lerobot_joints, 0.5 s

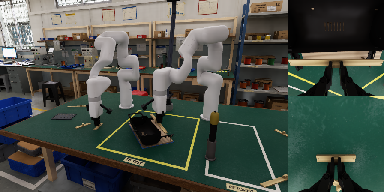R joints 10 8 -11 147 4 26 -103, 446 -337 31, 0 0 -100, 99 16 0, 7. L joints 37 3 1 137 5 41 165, 385 60 97, -5 -4 -100, -76 -65 6, 17. Camera 1280 342 530, -88 -37 -30, -38 92 -2
{"right_j1.pos": 10.4, "right_j2.pos": 7.6, "right_j3.pos": -11.1, "right_j4.pos": 146.6, "right_j5.pos": 3.9, "right_j6.pos": 25.8, "right_j7.pos": -103.0, "right_grip.pos": 8, "left_j1.pos": 37.0, "left_j2.pos": 3.4, "left_j3.pos": 1.4, "left_j4.pos": 136.5, "left_j5.pos": 5.1, "left_j6.pos": 41.0, "left_j7.pos": 165.1, "left_grip.pos": 19}

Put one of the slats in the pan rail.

{"right_j1.pos": 10.4, "right_j2.pos": 7.6, "right_j3.pos": -11.1, "right_j4.pos": 146.6, "right_j5.pos": 3.9, "right_j6.pos": 25.8, "right_j7.pos": -103.0, "right_grip.pos": 0, "left_j1.pos": 37.1, "left_j2.pos": 5.3, "left_j3.pos": 1.5, "left_j4.pos": 136.6, "left_j5.pos": 5.2, "left_j6.pos": 38.9, "left_j7.pos": 165.7, "left_grip.pos": 0}
